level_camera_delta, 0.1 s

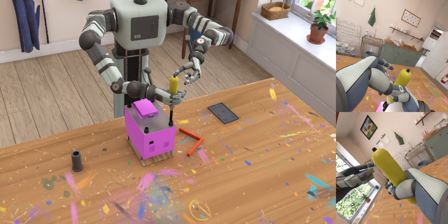R 123 889 1224, 94 -3 35, 35 0 -94, 0, tips 11 43 99, 18 41 104, 3 37 103, -9 38 100. L 108 823 1228, -76 34 -55, -58 1 81, 36, tips 13 -6 105, 13 -72 105, 6 -37 62, -9 -34 55. Base. Camera 1218, 4 63 78, 100 -7 0

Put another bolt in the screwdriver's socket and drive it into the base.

R500503500501500500501t506522485i498480489m502495497r500500500 L500500500500500500501t500500500i500500500m500500500r500500500 B500500500
